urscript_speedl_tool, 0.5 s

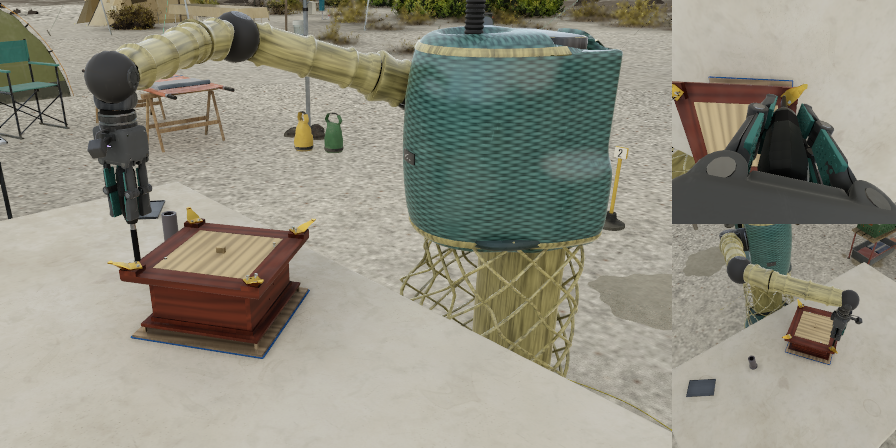R -381 386 1064, 0 100 -1, -87 0 50, 29. Base. Camera 661, 0 37 93, 100 1 0

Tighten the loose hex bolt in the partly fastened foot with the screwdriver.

speedl(in_tool([-0.010, 0.023, 0.004, 0.00, 0.00, 0.00]), a=5)
rq_move(255)
set_base([0.000, 0.000, 0.000])
